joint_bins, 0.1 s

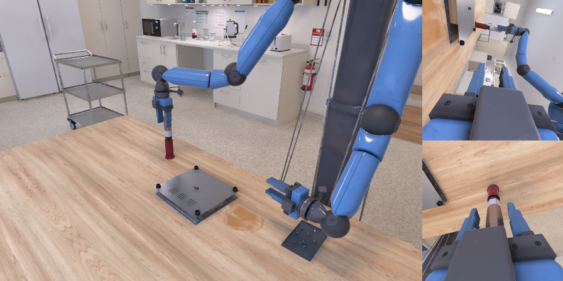R joints 45 25 71 0 -95 -47, 438 -571 193, 0 0 -100, 3 -100 0, 58. L joints 9 11 38 84 -96 -41, 400 41 151, 0 -100 0, 1 0 100, 32. Torso joints 832. Base. Camera 1034 516 694, -56 -70 -44, -78 63 0

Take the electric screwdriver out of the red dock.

129 126 128 128 130 126 145 128 128 128 128 128 128 87 128 128 128 128
